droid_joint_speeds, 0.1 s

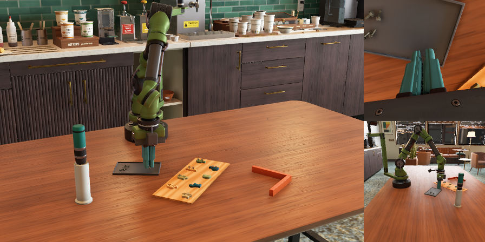R joints 43 27 -27 118 4 47 -41, 140 -327 35, -4 2 -100, 79 62 -2, 6. Camera 664 -1599 605, -29 91 -30, 95 31 0

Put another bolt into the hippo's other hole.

[-0.15, 0.47, 0.14, -0.84, -0.94, 1.25, -0.60, 1.00]
